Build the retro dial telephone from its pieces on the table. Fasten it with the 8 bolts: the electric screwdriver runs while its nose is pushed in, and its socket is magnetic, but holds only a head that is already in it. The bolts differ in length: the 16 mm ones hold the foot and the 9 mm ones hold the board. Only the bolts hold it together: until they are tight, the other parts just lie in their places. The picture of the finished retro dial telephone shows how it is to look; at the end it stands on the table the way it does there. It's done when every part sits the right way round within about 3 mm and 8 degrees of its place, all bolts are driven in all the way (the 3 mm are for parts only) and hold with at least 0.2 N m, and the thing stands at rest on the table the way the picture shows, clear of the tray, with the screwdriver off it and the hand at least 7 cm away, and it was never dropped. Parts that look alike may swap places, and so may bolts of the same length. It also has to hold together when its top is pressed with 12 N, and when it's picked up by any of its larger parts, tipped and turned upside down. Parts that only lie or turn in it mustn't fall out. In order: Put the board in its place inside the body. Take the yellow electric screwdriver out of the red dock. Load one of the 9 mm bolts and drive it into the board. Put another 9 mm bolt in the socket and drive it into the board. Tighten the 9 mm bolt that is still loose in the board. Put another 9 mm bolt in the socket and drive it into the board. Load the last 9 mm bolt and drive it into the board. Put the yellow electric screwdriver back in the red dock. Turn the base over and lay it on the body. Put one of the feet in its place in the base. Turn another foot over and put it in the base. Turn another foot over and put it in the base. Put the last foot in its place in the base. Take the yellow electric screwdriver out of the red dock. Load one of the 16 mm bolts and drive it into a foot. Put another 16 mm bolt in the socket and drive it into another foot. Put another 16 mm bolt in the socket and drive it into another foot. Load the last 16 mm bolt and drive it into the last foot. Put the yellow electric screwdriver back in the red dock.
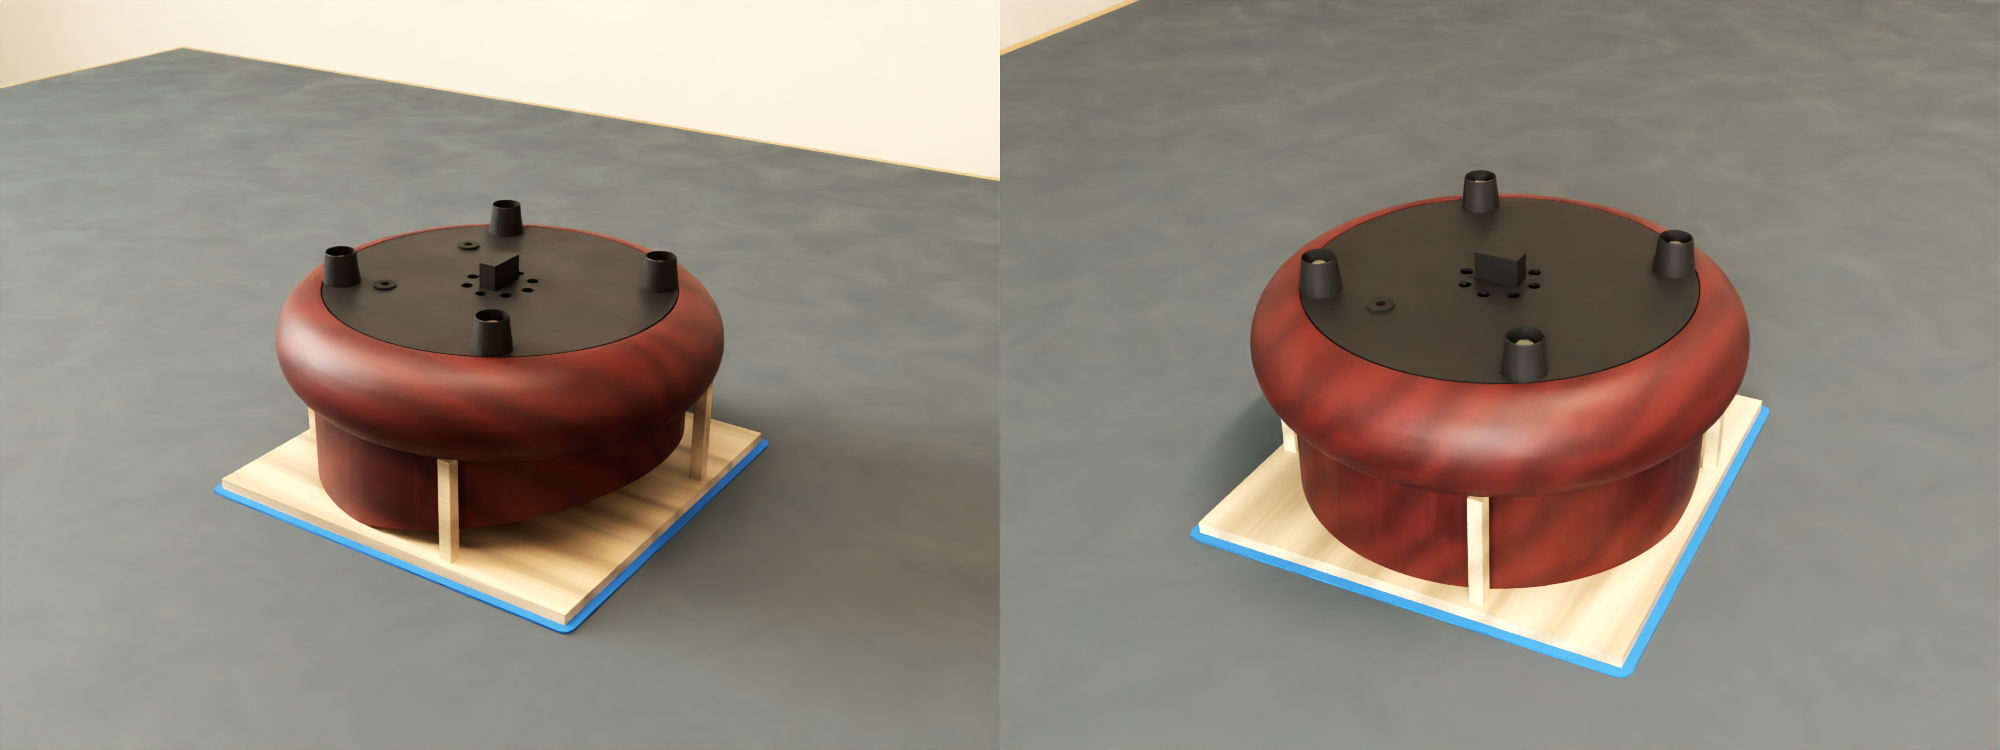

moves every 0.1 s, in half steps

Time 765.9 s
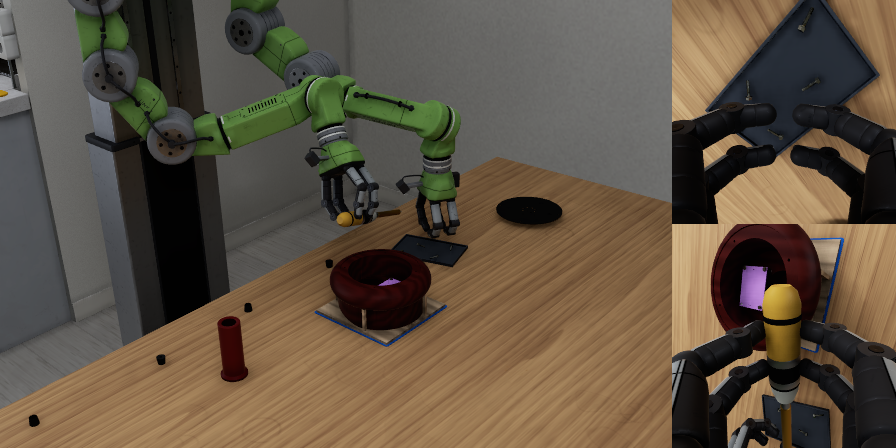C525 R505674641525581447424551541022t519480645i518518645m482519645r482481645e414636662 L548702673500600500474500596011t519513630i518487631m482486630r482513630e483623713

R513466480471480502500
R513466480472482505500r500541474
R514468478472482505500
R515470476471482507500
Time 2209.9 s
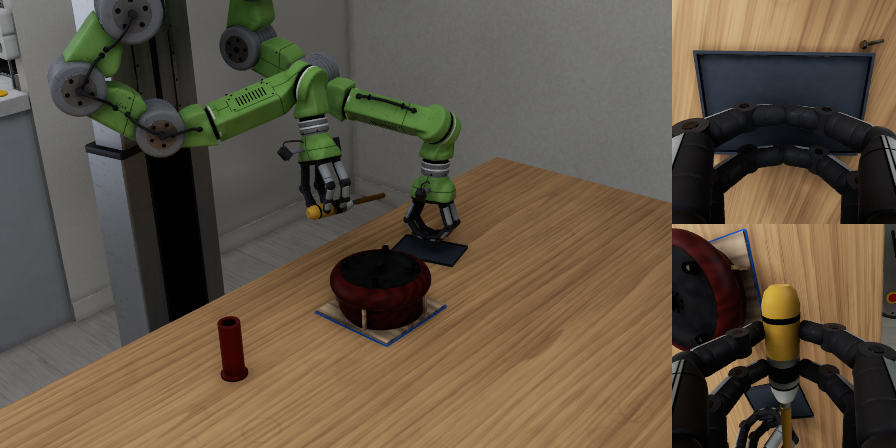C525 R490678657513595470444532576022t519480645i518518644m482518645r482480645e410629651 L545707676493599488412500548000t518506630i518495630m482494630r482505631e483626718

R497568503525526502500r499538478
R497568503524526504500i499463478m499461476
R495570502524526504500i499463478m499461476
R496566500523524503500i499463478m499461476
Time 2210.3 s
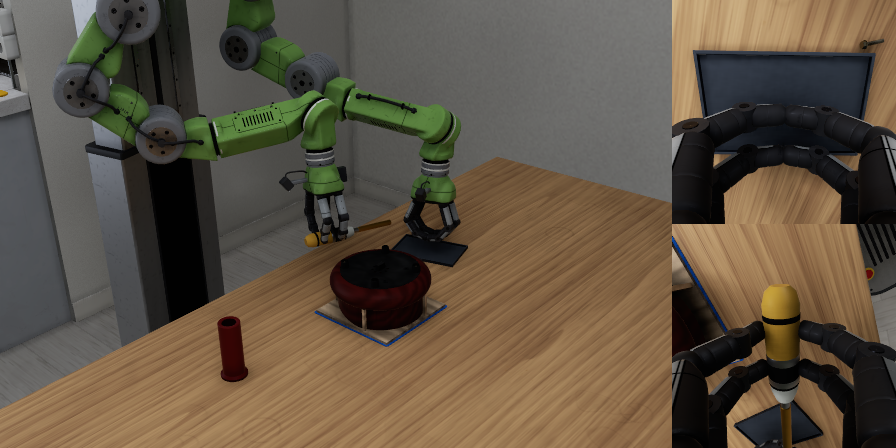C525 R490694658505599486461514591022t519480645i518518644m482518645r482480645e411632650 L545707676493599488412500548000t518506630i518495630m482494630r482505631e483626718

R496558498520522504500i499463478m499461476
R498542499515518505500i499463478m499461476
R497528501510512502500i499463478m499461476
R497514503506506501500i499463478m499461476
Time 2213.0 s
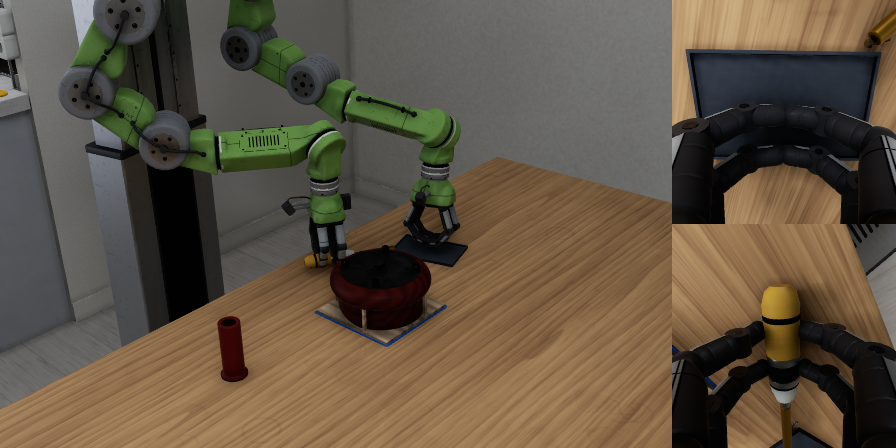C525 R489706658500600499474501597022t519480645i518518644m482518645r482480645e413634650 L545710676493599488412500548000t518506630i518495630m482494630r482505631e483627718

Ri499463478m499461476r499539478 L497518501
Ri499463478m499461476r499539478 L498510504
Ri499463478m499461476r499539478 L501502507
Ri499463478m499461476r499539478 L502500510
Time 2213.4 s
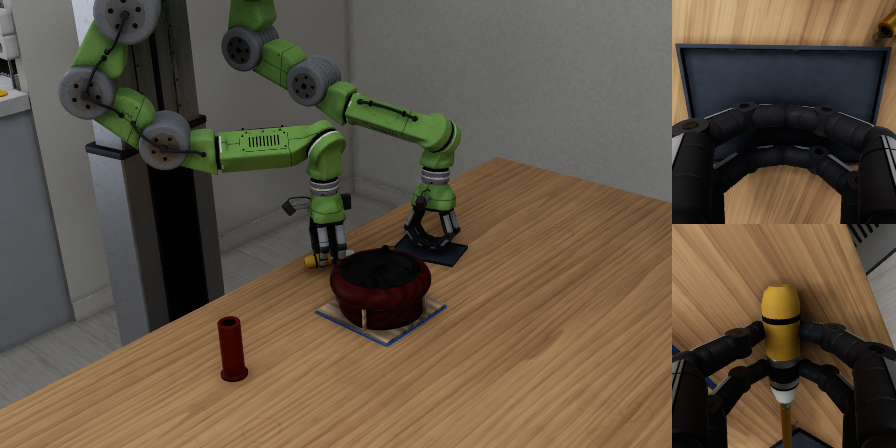C525 R489706658500600499474501597022t519480645i518518644m482518645r482480645e413634650 L546712677493599488412500548000t518506630i518495630m482494630r482505631e484628718

Ri499463478m499461476r499539478 L503498512
Ri499463478m499461476r499539478 L506498516
Ri499463478m499461476r499539478 L507500518
Ri499463478m499461476r499539478 L506502520
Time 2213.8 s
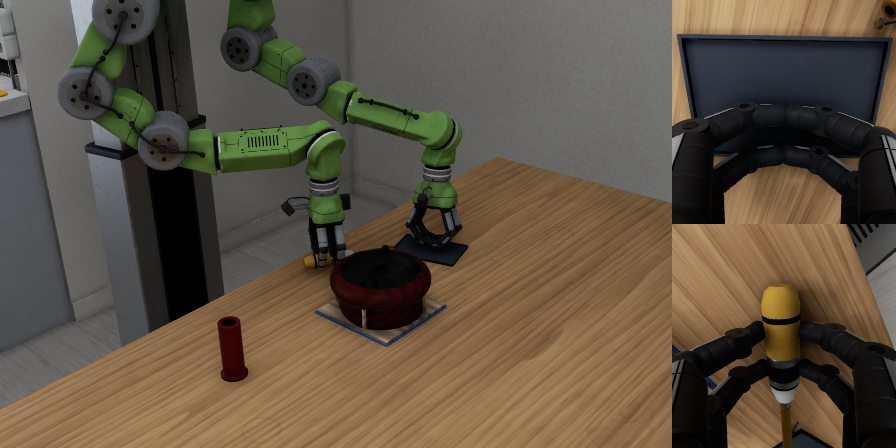C525 R489706658500600499474501597022t519480645i518518644m482518645r482480645e413634650 L547712678493599487412500548000t518506630i518495630m482494630r482505630e484628719

Ri499463478m499461476r499539478 L509502524
Ri499463478m499461476r499539478 L510504526
Ri499463478m499461476r499539478 L507504527
Ri499463478m499461476r499539478 L508504526
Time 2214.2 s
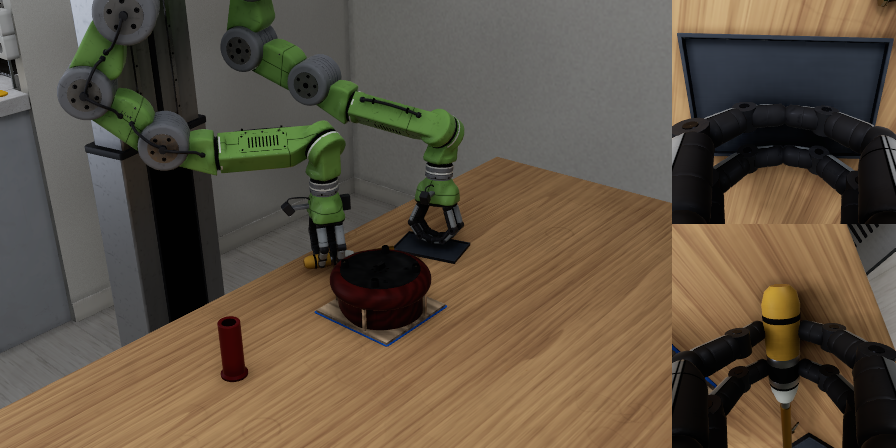C525 R489706658500600499474501597022t519480645i518518644m482518645r482480645e413634650 L548712682493599488412500548000t518506630i518495630m482494630r482505630e485628720

Ri499463478m499461476r499539478 L508502526
Ri499463478m499461476r499539478 L509502524
Ri499463478m499461476r499539478 L508502521
Ri499463478m499461476r499539478 L505502518
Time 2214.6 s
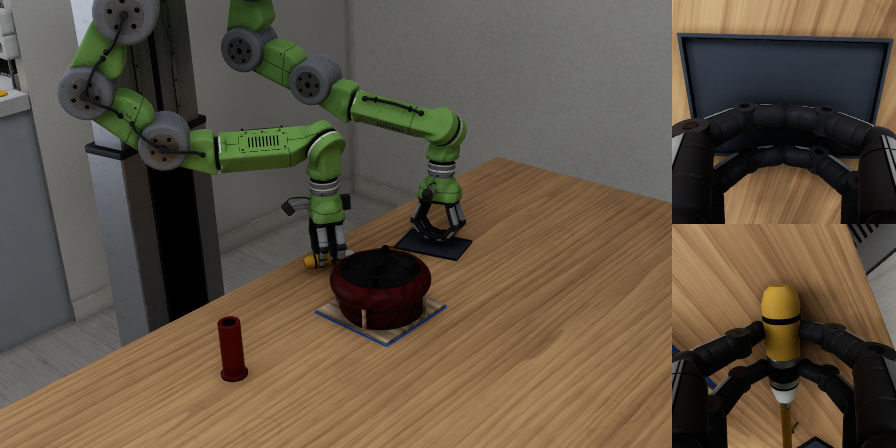C525 R489706658500600499474501597022t519480645i518518644m482518645r482480645e413634650 L550712685493599488412500548000t518506630i518495630m482494630r482506630e485628721

Ri499463478m499461476r499539478
Ri499463478m499461476r499539478 L501500507
Ri499463478m499461476r499539478 L498494504
Ri499463478m499461476r499539478 L499480502
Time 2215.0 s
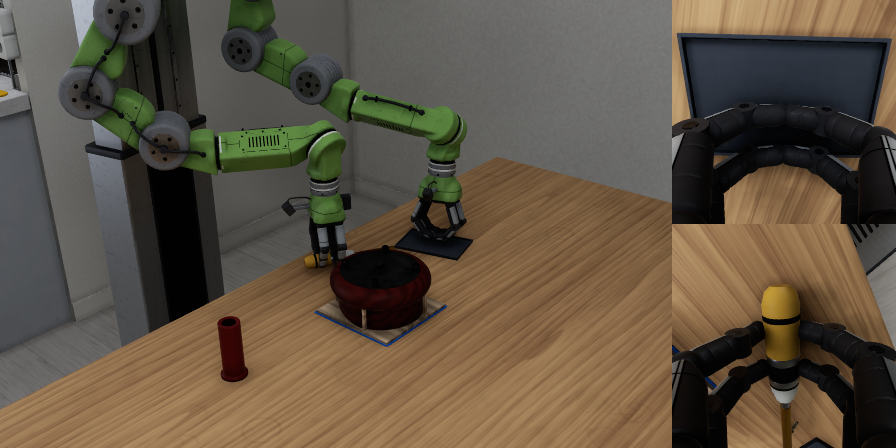C525 R489706658500600499474501597022t519480645i518518644m482518645r482480645e413634650 L550711685493599488412500548000t518506630i518495630m482494630r482506630e485627721

Ri499463478m499461476r499539478 L497472501
Ri499463478m499461476r499539478 L496474498
Ri499463478m499461476r499539478 L496482498
Ri499463478m499461476r499539478
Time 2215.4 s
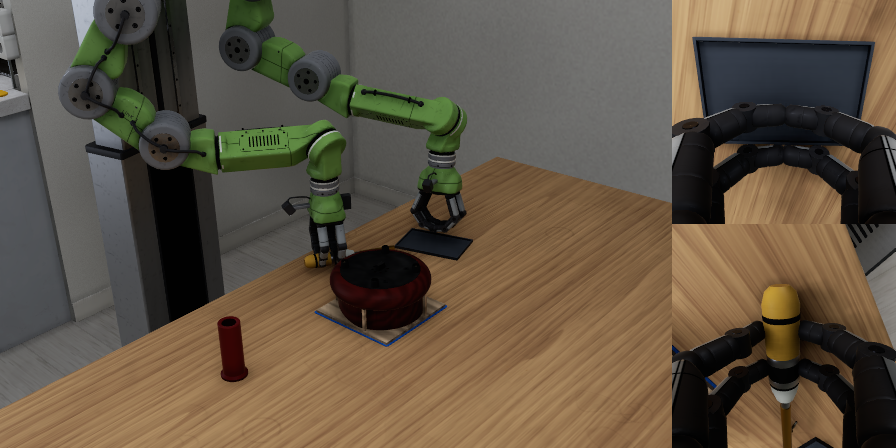C525 R489706658500600499474501597022t519480645i518518644m482518645r482480645e413634650 L550706685493599488412500548000t518506630i518495630m482494630r482506630e484626721

Ri499463478m499461476r499539478
Ri499463478m499461476r499539478
Ri499463478m499461476r499539478
Ri499463478m499461476r499539478
Ri499463478m499461476r499539478
Ri499463478m499461476r499539478
Rm499461476r499539478
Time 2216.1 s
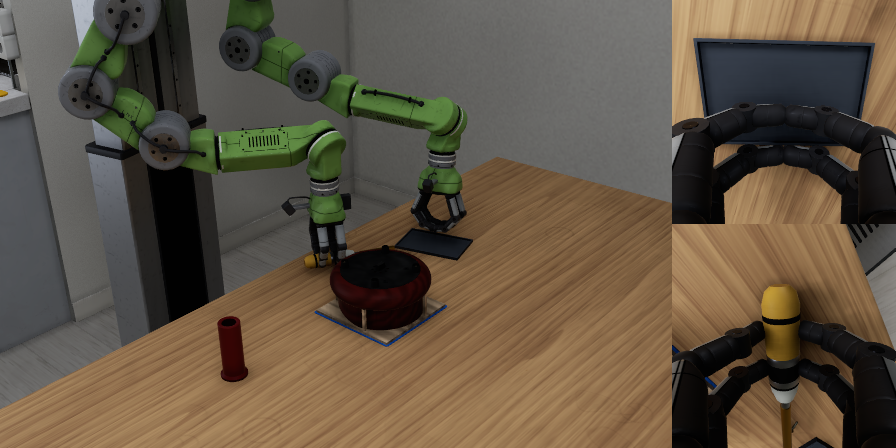C525 R489706658500600499474501597022t519480645i518518644m482518645r482480645e413634650 L550706685493599488412500548000t518506630i518495630m482494630r482506630e484626721

Rm499461476r499539478
Rm499461476r499539478
Rm499461476r499539478
Rm499461476r499539478
Rm499461476r499539478
Rm499461476r499539478
Ri499463479m499461476r499539478
Ri499463479m499461476r499539478
Rm499461476r499539478
Rm499461476r499539478
Rm499461476r499539478
Rm499461476r499539478
Rm499461476r499539478
Ri499463479m499461476r499539478
Ri499463479m499461476r499539478
Ri499463479m499461476r499539478
Ri499463479m499461476r499539478
Ri499463479m499461476r499539478
Ri499463479m499461476r499539478
Ri499463479m499461476r499539478
Ri499463479m499461476r499539478
Ri499463479m499461476r499539478
Ri499463479m499461476r499539478
Ri499463479m499461476r499539478
Ri499463479m499461476r499539478
Ri499463479m499461476r499539478
Ri499463479m499461476r499539478
Ri499463479m499461476r499539478
Ri499463479m499461476r499539478
Ri499464479m499461476r499539478
Ri499464479m499461476r499539478
Ri499463479m499461476r499539478
Ri499463479m499461476r499539478
Ri499463479m499461476r499539478
Ri499464479m499461476r499539478
Ri499464479m499461476r499539478
Ri499464479m499461476r499539478
Ri499464479m499461476r499539478
Ri499464479m499461476r499539478
Ri499464479m499461476r499539478
Ri499464479m499461476r499539478
Ri499464479m499461476r499539478
Ri499464479m499461476r499539478
Ri499464479m499461476r499539478
Ri499464479m499461476r499539478
Ri499464479m499461476r499539478
Ri499464479m499461476r499539478
Ri499464479m499461476r499539478
Ri499464479m499461476r499539478
Ri499464479m499461476r499539478
Ri499464479m499461476r499539478
Ri499464479m499461476r499539478
Ri499464479m499461476r499539478
Ri499464479m499461476r499539478
Ri499464479m499461476r499539478
Ri499464479m499461476r499539478
Ri499464479m499461476r499539478
Ri499464479m499461476r499539478
Ri499464479m499461476r499539478
Ri499464479m499461476r499539478
Ri499464479m499461476r499539478
Ri499464479m499461476r499539478
Ri499464479m499461476r499539478
Ri499464479m499461476r499539478
Ri499464479m499461476r499539478
Ri499464479m499461476r499539478
Ri499464479m499461476r499539478
Ri499464479m499461476r499539478
Ri499464479m499461476r499539478
Ri499464479m499461476r499539478
Ri499464479m499461476r499539478
Ri499464479m499461476r499539477
Ri499464479m499461476r499539477
R500498496i499464479m499461475r499539477
R501502492500498500500i499464479m499461476r499539478
R503506493t500525488i499464480m499462477r499538478
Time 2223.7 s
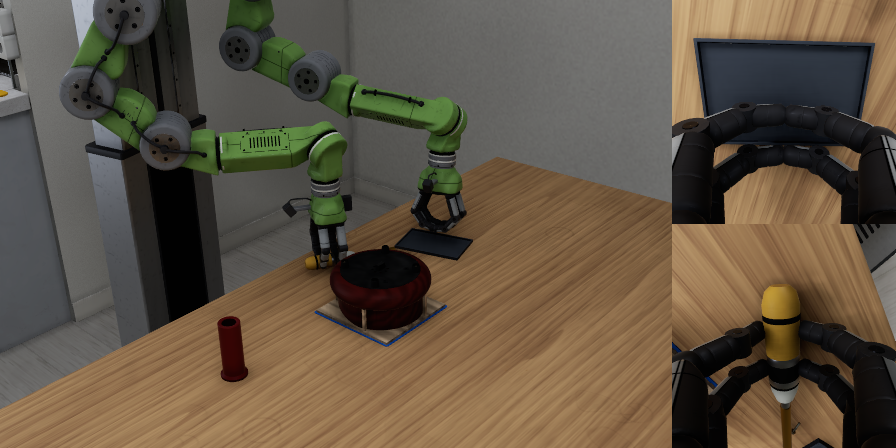C525 R490706657500600499473501596022t519480645i518518644m482518645r482480645e413634650 L550706685493599488412500548000t518506630i518495630m482494630r482506630e485626721

R502508496500498500500t500521491i499470485m499468483r499532484
R498506499t500508497i500488496m500487495r500513496
Rt500499500i500500501m500500501r500500501
Rt500499500i500501500m500501500r500499500
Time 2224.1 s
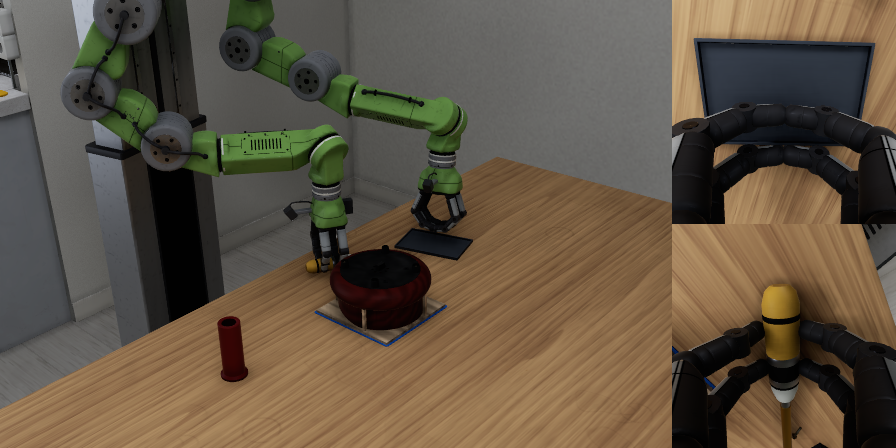C525 R490708657500600499473501596025t519478646i518519646m482520646r482479646e414635650 L550706685493599488412500548000t518506630i518495630m482494630r482506630e484626721

R497500501t500501500i500499500m500499500r500501500
R498502499t500500499i500500499m500499499r500501499
R498502499t500499499i500500499m500500499r500500499
Rt500493500i500507500m500507500r500493500
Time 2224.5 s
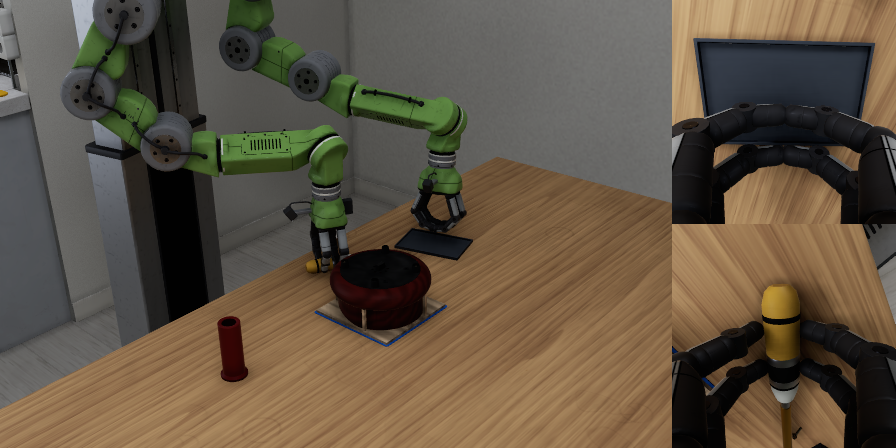C525 R490708657500600499473501596028t519477645i518520645m482521645r482478646e414635650 L550706685493599488412500548000t518506630i518495630m482494630r482506630e485626721

R497502501t500492501i500510501m500510500r500491500
Rt500495501i500510501m500510501
Rt500498501i500505501m500505501r500496501
Rt500501501i500501501m500500501r500501501
